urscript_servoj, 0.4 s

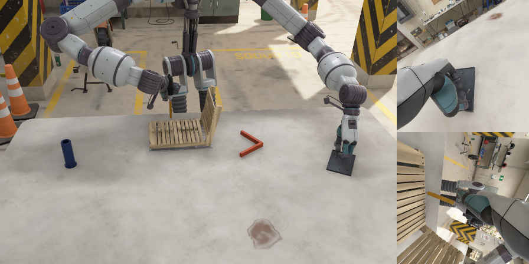R joints 15 71 -40 122 -58 76 -1, 280 -188 172, 7 90 -43, -99 1 -14, 0, tips 86 117 98, 31 58 100, 7 49 87. L joints 54 36 -53 63 66 -48 -8, 807 277 23, -11 -7 -99, -91 41 7, 2, tips 24 -42 133, 27 -74 135, 9 -55 93. Torso joints 561. Base. Camera 1711 -815 966, -75 37 -54, 44 90 0
servoj([0.2641, 1.2381, -0.6940, 2.1371, -1.0042, 1.3306, -0.0110]) # right
rq_move(255) # right
set_thumb([0.086, 0.117, 0.098]) # right
set_index([0.031, 0.058, 0.100]) # right
set_middle([0.007, 0.049, 0.087]) # right
servoj([0.9450, 0.6218, -0.9252, 1.0962, 1.1599, -0.8400, -0.1480]) # left
rq_move(251) # left
set_thumb([0.024, -0.042, 0.133]) # left
set_index([0.027, -0.074, 0.135]) # left
set_middle([0.009, -0.055, 0.093]) # left
set_torso([0.561])
set_base([0.000, 0.000, 0.0000])

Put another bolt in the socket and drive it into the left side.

servoj([0.2689, 1.2516, -0.6872, 2.1539, -0.9953, 1.3293, 0.0036]) # right
set_thumb([0.083, 0.118, 0.098]) # right
set_index([0.031, 0.058, 0.096]) # right
set_middle([0.007, 0.051, 0.081]) # right
set_middle([0.009, -0.055, 0.092]) # left
set_base([0.000, 0.000, 0.0001])
